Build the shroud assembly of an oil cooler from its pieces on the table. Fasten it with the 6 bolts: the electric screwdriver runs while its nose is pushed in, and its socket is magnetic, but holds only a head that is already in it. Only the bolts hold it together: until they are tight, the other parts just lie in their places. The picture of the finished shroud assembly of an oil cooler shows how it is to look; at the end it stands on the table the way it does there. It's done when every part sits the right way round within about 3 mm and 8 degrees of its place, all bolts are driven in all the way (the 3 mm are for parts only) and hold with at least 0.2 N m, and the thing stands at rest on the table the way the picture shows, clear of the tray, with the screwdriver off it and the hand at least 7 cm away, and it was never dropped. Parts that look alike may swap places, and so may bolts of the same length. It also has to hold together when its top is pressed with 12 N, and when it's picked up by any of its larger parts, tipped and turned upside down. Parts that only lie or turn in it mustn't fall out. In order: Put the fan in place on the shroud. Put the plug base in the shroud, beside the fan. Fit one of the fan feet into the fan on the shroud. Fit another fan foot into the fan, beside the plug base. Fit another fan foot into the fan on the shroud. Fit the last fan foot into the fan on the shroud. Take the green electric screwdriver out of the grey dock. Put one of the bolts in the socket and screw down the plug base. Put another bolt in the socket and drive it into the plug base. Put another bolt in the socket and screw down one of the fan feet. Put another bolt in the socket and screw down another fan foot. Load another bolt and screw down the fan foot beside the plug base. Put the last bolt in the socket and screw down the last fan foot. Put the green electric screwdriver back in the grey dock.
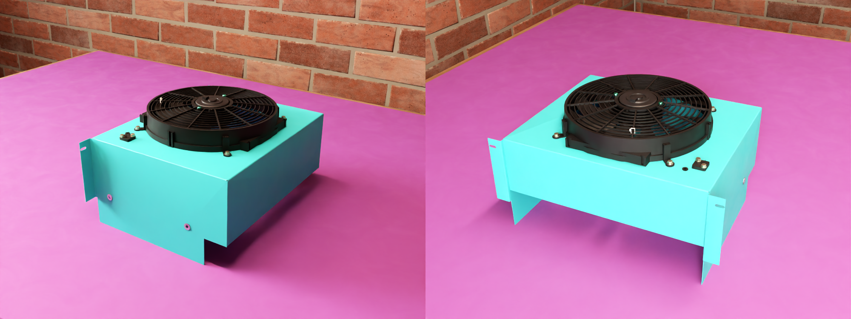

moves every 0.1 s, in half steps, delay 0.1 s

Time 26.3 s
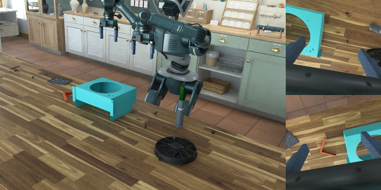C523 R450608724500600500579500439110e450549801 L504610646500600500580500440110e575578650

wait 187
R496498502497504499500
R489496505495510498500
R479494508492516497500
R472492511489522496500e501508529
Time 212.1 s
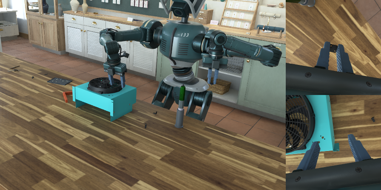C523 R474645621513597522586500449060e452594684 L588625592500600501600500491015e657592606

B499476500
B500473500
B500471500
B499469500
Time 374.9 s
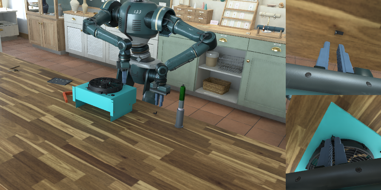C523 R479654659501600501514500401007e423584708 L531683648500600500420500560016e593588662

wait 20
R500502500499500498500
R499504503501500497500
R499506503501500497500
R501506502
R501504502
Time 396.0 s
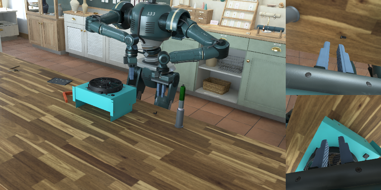C523 R488645654502600500514500401022e427579699 L532665638500600500420500560016e605594641

R436498551 L491568551
R449498541 L496558533
R463500529 L500544513
R479500517 L499526503
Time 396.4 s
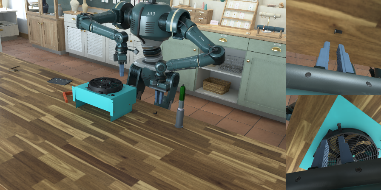C523 R474645664503600500514499401022e413577710 L530679648500600500420500560016e602603642

R492500506 L500510500
hold
hold
hold
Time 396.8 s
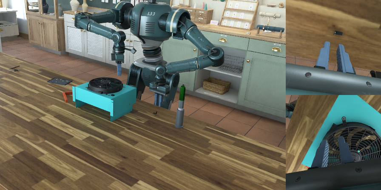C523 R471645667502600500514500401022e411577712 L530683648500600500420500560016e602605642

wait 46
L496504495500500500503
L491514486
L489524483500500500493
L491532486
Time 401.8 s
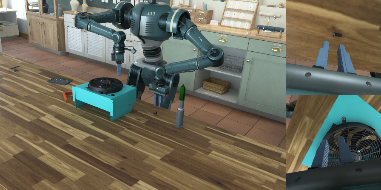C523 R471645667502600500514500401022e411577712 L529684647500600500420500560019e601605642

L494536492
L497534495
L499526498
hold
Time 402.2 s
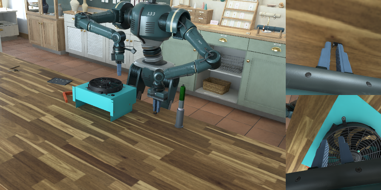C523 R471645667502600500514500401022e411577712 L528692645500600501420500560012e598609642

hold
L499500498500502500495
hold
L500500500500500500497
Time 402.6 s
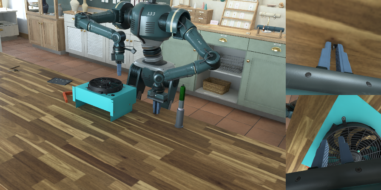C523 R471645667502600500514500401022e411577712 L528693645501600500420500560007e598610643

hold
L500500500500500500497
hold
hold
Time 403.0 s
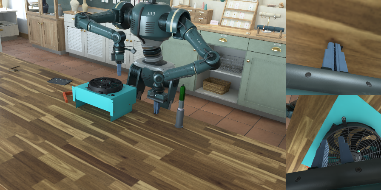C523 R471645667502600500514500401022e411577712 L528693645501600500420500560002e598610643

hold
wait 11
R499500498499500498500 L500492500
R497496490498502487500 L498472501
R494492478498506477500 L492452497501498502500
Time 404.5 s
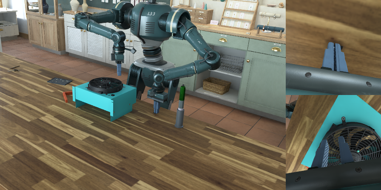C523 R471645666504600500514499401022e411577712 L528692645500600501420500561002e598610643

R489492468497508466500 L473432491501490506500
R488490457497510457500 L454420489503484510500e491478482
R484486450498512450500 L442418486503480514500
R481482447500512445500 L434420483503478516500
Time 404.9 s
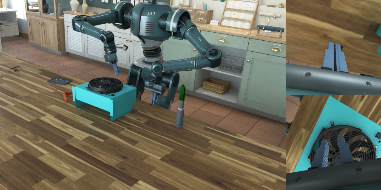C523 R469642658532595497507495400022e406583718 L520676643495600501416495553002e598605640

R481480447499512443500 L428424484506476517500
R483478446499512443500 L425426483506476517500
R484478448501510444500 L426426481506476517500
R488480448503510443500 L426424481506476517500
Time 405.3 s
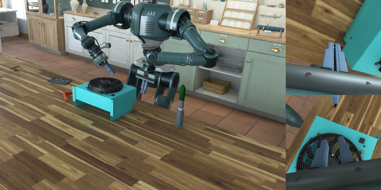C523 R465638646568573493495495400022e405594723 L504659639481598503409482537002e591605636

R493482445503508443500 L424424481509476518500
R505488451502506450500 L422426482509478518500
R526502467502504468500 L421432483509478518500
R540512482502502486500 L427448487510480515500
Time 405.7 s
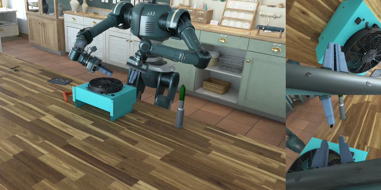C523 R465635636591541490489500401022e413603718 L488643635468595504407468519002e581606632

R536512491501502497500 L450488493504488509500
R522510496 L473520500
R511506499 L490518503
L498506501
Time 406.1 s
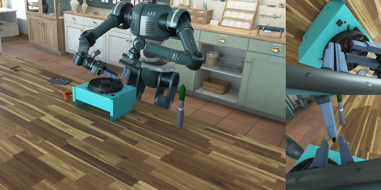C523 R471637634592538490488501401022e418606715 L478641634463593504408462511002e572608631

hold
hold
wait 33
R502500499500500500496
R508500498501498497500
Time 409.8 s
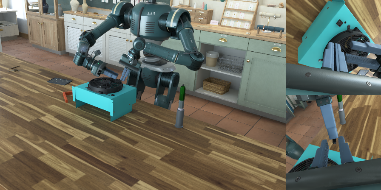C523 R471637634592538489488501401022e418606715 L478641634463593504408462511002e572608631

R512502497503496496500
R513504498503496496500
R513504498
hold
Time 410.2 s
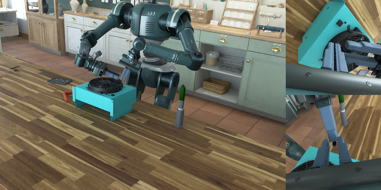C523 R474638634593536492490503401018e420607713 L478641634463593504408462511002e572608631

hold
R500500500500500500493
hold
hold
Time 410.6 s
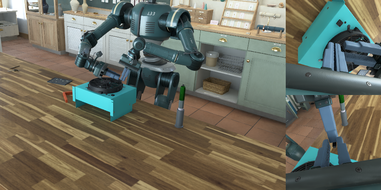C523 R474638634593536492490503401012e421607713 L478641634463593504408462511002e572608631

R500500500500500500496
hold
R500500500500500500497
hold
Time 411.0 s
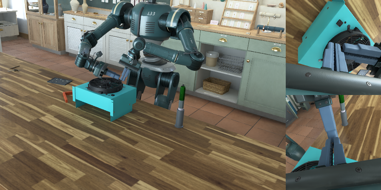C523 R474638634593536492490503401000e421607713 L478641634463593504408462511002e572608631

hold
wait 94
R500500500500500500518
hold
hold
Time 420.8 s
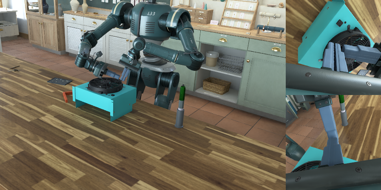C523 R474638634593536492490503401002e421607713 L478641634463593504408462511002e572608631

hold
hold
R502502499500502500500
R504504498500504500500
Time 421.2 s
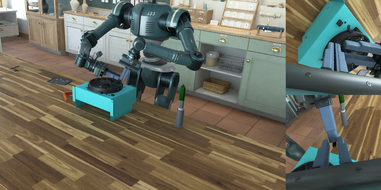C523 R474638634593536492490503401018e421607713 L478641634463593504408462511002e572608631

R504504498499504503500
R502504499499504503500
hold
hold
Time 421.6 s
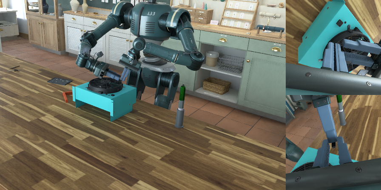C523 R475639633592537489487503401018e420608714 L478641634463593504408462511002e572608631

hold
R501500502500500500493
hold
R500500500
R499500498500500500496
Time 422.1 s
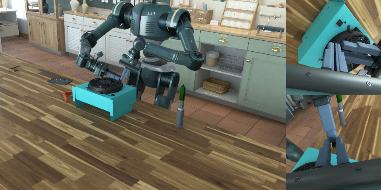C523 R475639633592537489487503401011e420608715 L478641634463593504408462511002e572608631

hold
R500500500500500500497
hold
hold
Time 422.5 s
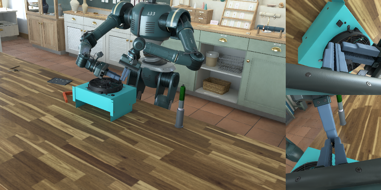C523 R475639633592537489487503401007e420608715 L478641634462593504408462511002e572608631

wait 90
L500500500502500499515
L500500500502500499507
hold
hold
